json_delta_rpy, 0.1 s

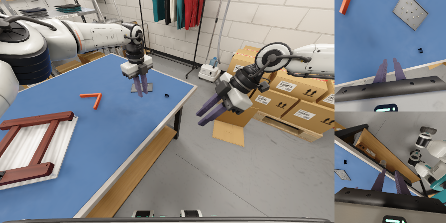R 429 -131 168, 1 45 -89, -100 0 -1, 34. L 619 120 136, 0 0 -100, 74 -67 0, 22. Base. Camera 146 0 526, 66 0 -75, -1 -100 0

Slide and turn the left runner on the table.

{"left": {"position": {"x": -0.5, "y": -0.6, "z": -0.5}}, "base": {"forward": 25.3, "left": 0.0, "turn_left": 0.0}}
